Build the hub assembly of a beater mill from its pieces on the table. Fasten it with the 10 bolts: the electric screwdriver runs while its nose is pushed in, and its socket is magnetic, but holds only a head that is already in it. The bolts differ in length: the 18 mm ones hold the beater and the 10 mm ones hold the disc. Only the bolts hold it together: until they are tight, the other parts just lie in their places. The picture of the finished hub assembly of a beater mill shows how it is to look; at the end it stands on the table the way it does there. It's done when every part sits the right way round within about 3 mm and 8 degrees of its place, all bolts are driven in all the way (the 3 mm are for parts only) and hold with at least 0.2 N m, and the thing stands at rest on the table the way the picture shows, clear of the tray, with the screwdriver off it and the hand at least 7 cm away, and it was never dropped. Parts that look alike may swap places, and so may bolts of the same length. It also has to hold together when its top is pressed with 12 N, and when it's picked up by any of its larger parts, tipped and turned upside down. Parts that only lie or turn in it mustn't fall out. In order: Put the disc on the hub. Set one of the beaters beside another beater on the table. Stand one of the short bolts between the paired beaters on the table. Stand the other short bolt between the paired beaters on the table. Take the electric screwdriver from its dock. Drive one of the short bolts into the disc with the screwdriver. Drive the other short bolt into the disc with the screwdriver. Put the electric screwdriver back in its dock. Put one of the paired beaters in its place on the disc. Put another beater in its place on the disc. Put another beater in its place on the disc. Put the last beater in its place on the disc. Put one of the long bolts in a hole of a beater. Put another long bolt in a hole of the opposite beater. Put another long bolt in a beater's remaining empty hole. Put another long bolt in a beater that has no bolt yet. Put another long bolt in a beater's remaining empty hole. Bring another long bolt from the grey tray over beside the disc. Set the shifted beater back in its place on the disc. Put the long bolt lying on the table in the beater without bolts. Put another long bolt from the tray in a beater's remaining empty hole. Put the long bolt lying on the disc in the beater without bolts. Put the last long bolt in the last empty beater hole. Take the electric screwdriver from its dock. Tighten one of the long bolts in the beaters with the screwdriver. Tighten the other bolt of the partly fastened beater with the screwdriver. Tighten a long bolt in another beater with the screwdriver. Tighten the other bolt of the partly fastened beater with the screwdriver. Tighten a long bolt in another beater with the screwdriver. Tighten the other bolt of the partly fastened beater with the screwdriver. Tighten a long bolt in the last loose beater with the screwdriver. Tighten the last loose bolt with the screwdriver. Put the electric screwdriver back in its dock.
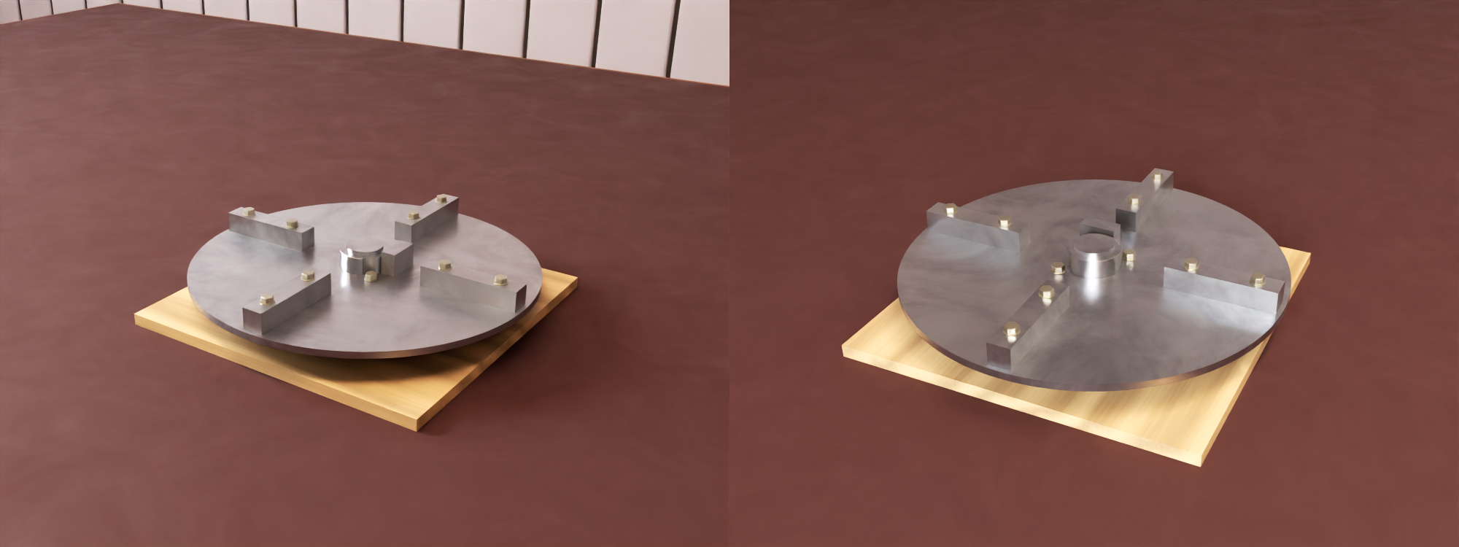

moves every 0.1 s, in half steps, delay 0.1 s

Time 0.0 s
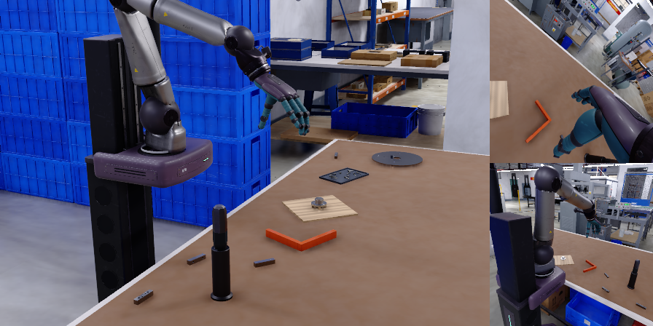C517 R520600638500600500589500455096t515488623i521606624m504606625r487607622l472604602e419520685

R498500501
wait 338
Ri499500500m500490500r500497501
Ri497500500m500466493r500476499l501488505
Ri495500500m501445471r501442481l505457504
Ri495500500m502452457r502440455l507438480
Rm501474462r503463450l505451456
Rl503479458
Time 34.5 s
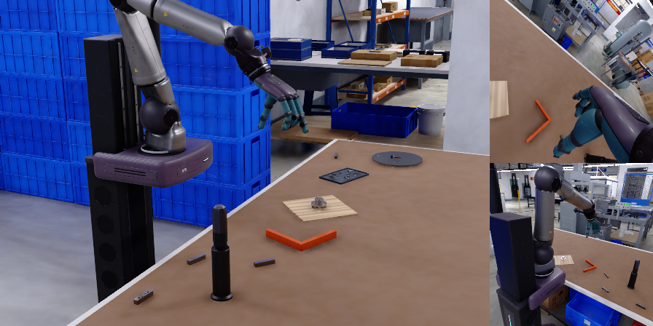C517 R520600638500600500589500455075t515488623i517605624m505551598r488550602l476560605e419520685

Rm501498493
Rm501499495l500501492
Rr500500498l500501497
Rm500500497r500500498l500500498
Rr500501497l500500499
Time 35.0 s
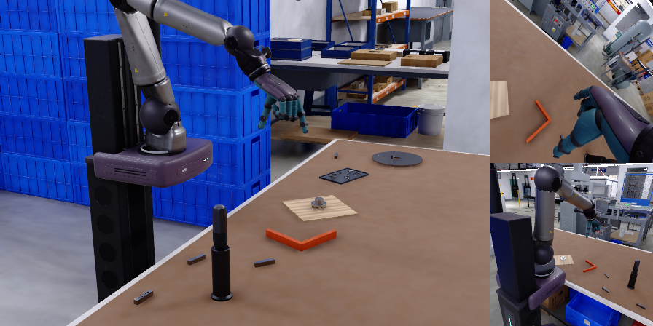C517 R520600638500600500589500455071t515488623i515605624m506543575r490540569l479539561e419520685

Rr500500498
hold
Rr500500499
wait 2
B500504500
B501511500
B501518500
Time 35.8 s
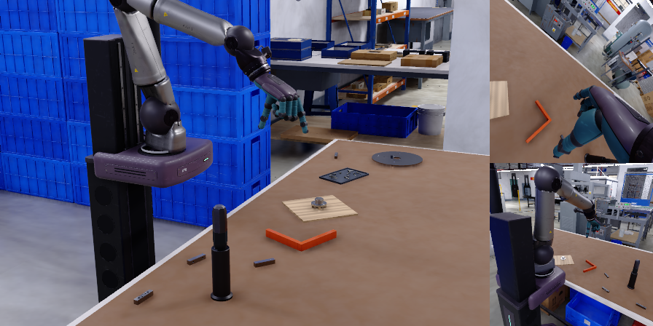C517 R520600638500600500589500455071t515488623i515605624m506543574r490540566l478539560e419520686

R502498503 B501524500
B502530501
B502536501
B502542500
B503547500
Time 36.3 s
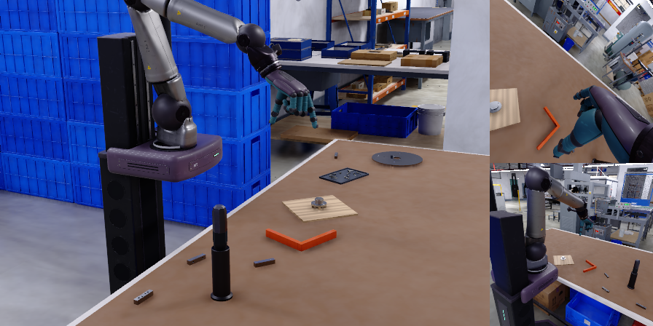C517 R528600652500600500589500455071t515488623i515605624m506543574r490540566l478539560e426520698

B503552501
B503556501
B503560501
B503564501
B504567501
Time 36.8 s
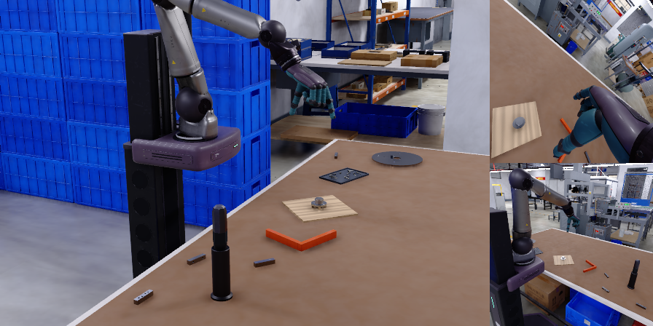C517 R543600678500600500589500455071t515488623i515605624m506543574r490540566l478539560e441520723

B504569500
B504571501
B504572501
B504573501
B504573501
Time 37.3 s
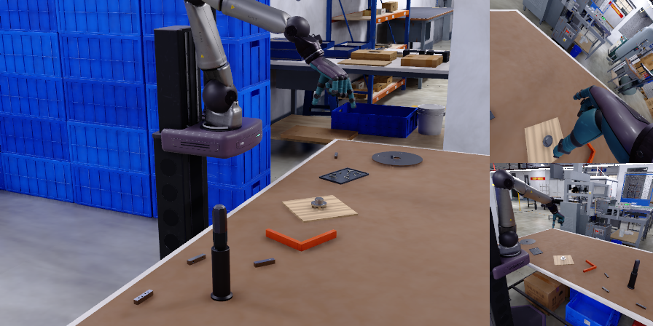C517 R563600712500600500590500456071t515488623i515605624m506543574r490540566l478539560e460520756

B504573501
B504572501
B504570500
B504567501
B504564501
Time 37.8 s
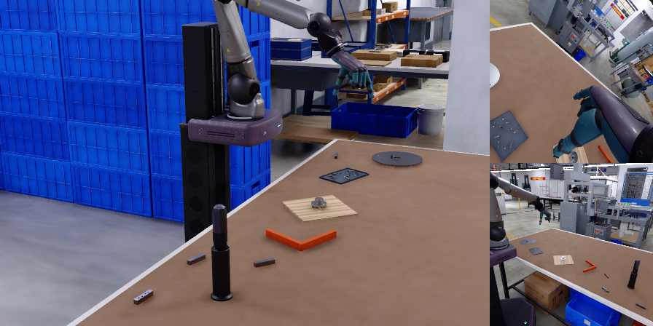C517 R582600747500600500590500456071t515488623i515605624m506543574r490540566l478539560e479520790

B503561501
B503557500
B503553500
B503548501
B502543501
